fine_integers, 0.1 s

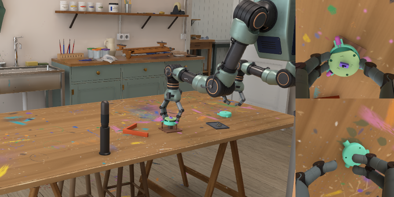R 552 -239 70, 11 8 -99, 82 56 13, 26, tips 0 -22 130, 12 21 131, -12 21 130. L 529 226 64, 1 0 -100, -95 -30 -1, 55, tips 0 36 145, 12 -35 146, -12 -37 147. Base. Camera -902 1394 553, 80 -57 -21, -57 -82 3
55153,-23862,7017,14410,27154,1819,2550,0,-2187,12997,1152,2061,13078,-1151,2085,13044,52853,22640,6407,-25279,18521,-63,5519,0,3643,14536,1152,-3472,14645,-1151,-3700,14654,0,0,0

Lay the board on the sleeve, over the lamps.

55183,-23844,7011,14412,27157,1811,2609,0,-2225,12972,1152,2071,13070,-1151,2095,13035,52765,22673,6113,-25296,18531,-17,5401,0,3695,14537,1152,-3471,14645,-1151,-3705,14657,1,-2,0
